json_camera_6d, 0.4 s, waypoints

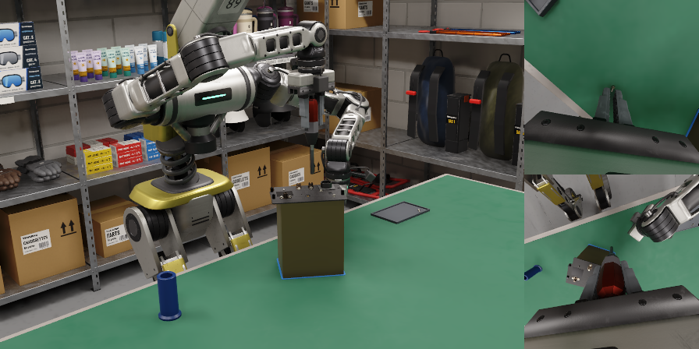R 121 -129 1525, 4 96 29, 80 -20 56, 33. L 209 135 1715, 4 95 30, -19 30 -94, 8. Base. Camera 1420, -4 -95 -30
{"right": {"position": [0.121, -0.129, 1.525], "rotation": [-0.597, -0.212, 0.774, 0.801, -0.202, 0.563], "gripper": 0.033}, "left": {"position": [0.209, 0.135, 1.715], "rotation": [0.982, 0.021, -0.188, -0.186, 0.297, -0.937], "gripper": 0.008}, "base": [0.000, 0.000, 0.000]}

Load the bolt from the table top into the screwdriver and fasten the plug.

{"right": {"position": [0.121, -0.130, 1.525], "rotation": [-0.597, -0.213, 0.774, 0.801, -0.202, 0.563], "gripper": 0.023}, "left": {"position": [0.208, 0.138, 1.716], "rotation": [0.982, 0.021, -0.189, -0.187, 0.296, -0.937], "gripper": 0.009}, "base": [0.000, 0.000, 0.000]}
